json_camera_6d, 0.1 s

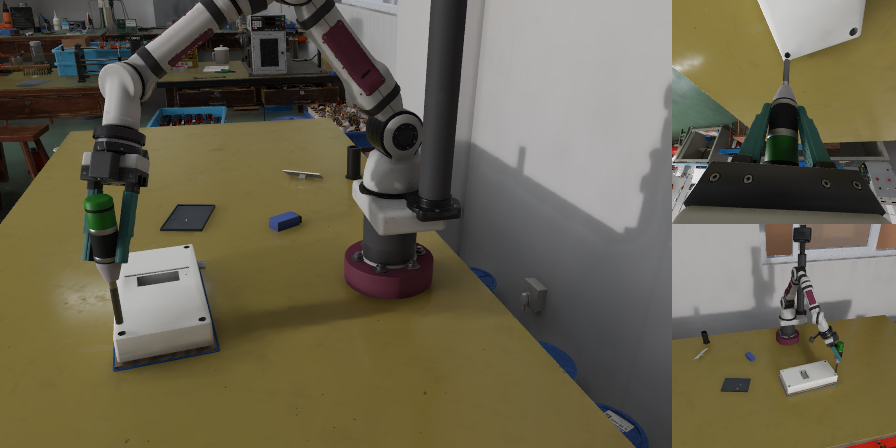R -317 41 783, -8 99 -11, 99 6 -12, 36. Camera 1303, 0 -91 -41
{"arm": {"position": [-0.317, 0.041, 0.783], "rotation": [0.113, 0.116, 0.987, 0.991, 0.062, -0.121], "gripper": 0.036}}

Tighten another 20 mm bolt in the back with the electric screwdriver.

{"arm": {"position": [-0.317, 0.045, 0.785], "rotation": [0.113, 0.116, 0.987, 0.991, 0.063, -0.121], "gripper": 0.000}}
